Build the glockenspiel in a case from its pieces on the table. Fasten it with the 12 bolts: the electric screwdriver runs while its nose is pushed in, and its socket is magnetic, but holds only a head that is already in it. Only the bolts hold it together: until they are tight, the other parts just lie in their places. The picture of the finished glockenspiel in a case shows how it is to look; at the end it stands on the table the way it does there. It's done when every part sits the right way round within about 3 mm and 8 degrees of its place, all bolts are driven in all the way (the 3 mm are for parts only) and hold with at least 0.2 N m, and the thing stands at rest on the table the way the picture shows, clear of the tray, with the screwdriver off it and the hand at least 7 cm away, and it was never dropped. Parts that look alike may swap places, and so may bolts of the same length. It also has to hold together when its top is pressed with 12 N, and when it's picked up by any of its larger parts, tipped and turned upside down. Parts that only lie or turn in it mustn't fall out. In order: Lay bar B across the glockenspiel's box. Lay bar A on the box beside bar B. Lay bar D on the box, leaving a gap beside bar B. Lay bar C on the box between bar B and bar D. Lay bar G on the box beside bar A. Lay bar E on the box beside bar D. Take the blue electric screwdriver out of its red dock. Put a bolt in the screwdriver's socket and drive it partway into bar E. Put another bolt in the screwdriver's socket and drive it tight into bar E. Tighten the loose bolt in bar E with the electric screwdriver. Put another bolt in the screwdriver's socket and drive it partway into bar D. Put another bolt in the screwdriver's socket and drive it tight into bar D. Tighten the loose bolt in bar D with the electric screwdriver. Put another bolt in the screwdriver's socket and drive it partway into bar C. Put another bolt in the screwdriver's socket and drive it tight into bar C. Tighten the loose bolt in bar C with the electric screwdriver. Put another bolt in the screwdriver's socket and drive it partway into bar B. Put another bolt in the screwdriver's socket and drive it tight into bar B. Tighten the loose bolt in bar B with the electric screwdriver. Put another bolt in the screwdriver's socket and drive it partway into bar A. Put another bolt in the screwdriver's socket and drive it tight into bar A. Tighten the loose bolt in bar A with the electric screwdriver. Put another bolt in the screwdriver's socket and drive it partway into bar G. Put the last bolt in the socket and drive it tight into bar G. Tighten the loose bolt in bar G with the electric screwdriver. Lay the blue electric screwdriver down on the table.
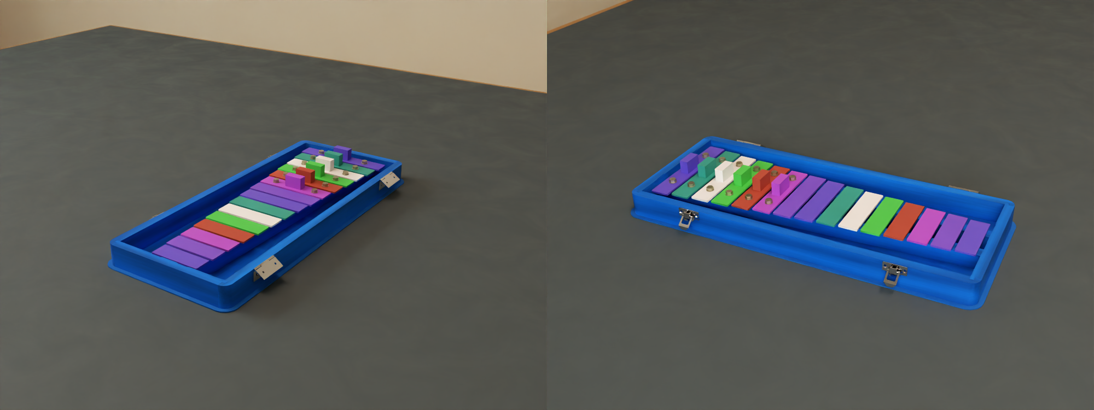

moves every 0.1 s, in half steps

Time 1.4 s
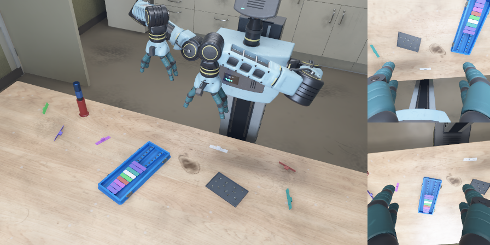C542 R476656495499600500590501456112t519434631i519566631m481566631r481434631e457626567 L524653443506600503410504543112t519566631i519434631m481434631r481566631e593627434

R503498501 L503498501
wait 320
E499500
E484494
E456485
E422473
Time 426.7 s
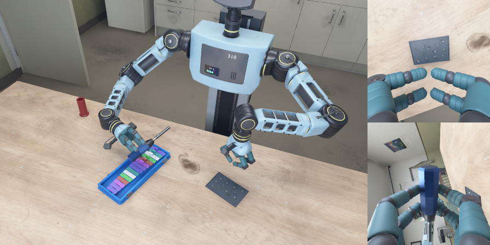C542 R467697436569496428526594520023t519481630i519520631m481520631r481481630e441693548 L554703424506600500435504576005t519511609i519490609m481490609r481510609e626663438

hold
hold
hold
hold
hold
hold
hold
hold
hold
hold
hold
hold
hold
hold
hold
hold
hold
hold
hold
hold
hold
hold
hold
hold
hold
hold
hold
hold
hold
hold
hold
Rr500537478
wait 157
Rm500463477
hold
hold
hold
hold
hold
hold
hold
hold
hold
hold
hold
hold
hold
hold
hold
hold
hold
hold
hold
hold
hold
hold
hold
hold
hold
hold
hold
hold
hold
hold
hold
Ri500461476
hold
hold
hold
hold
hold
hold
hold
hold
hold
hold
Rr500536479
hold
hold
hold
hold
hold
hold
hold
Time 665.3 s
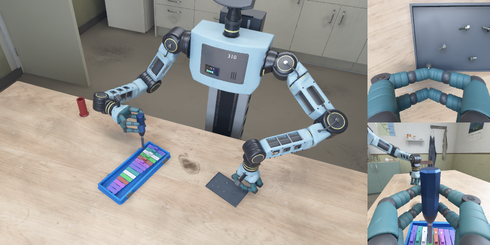C542 R460703468584506446446503416021t519483629i519520631m481521631r481483629e461708557 L570742426511599506426504567000t518505608i519495608m481494608r481505608e637677449

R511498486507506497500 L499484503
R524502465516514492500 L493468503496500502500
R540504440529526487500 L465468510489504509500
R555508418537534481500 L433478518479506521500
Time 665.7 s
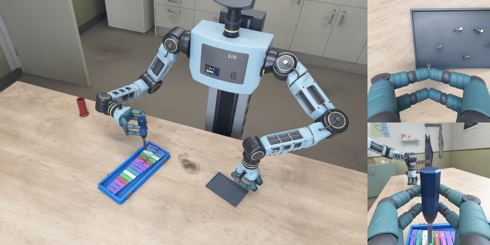C542 R463703463580507441441512420021t519483629i519520631m481521631r481483629e463709557 L568738426509600504426504567000t518505608i519495608m481494608r481505608e637677449

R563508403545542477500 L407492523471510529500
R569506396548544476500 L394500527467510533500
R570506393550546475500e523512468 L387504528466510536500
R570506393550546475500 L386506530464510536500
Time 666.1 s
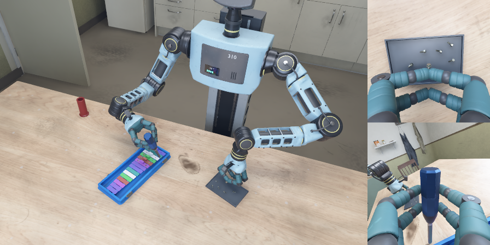C542 R474705446567516427428539443021t519483629i519520631m481521631r481483629e467711554 L552738430493599487429504571000t518505608i519495608m481494608r481505608e632681448

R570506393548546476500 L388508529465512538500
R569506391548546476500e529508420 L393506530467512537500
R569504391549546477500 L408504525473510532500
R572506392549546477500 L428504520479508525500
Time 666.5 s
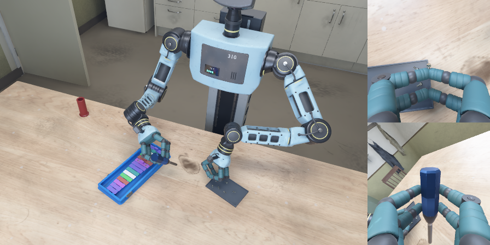C542 R486707428551531420425562477021t519483629i519520631m481521631r481483629e471713541 L535739434473591470433504574000t518505608i519496608m481494608r481505608e626688450

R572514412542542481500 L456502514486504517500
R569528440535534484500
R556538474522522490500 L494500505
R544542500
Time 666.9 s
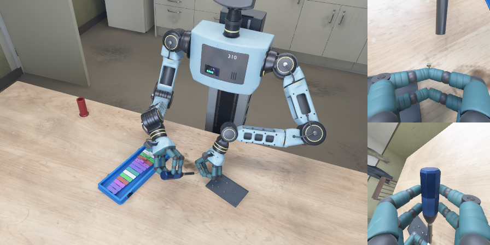C542 R497711416538544419430571505021t519483629i519520631m481521631r481483629e480713529 L529740436466587465434504575000t518505608i519496608m481494608r481505608e623691451

R527532510
R513518509502502499500
hold
hold
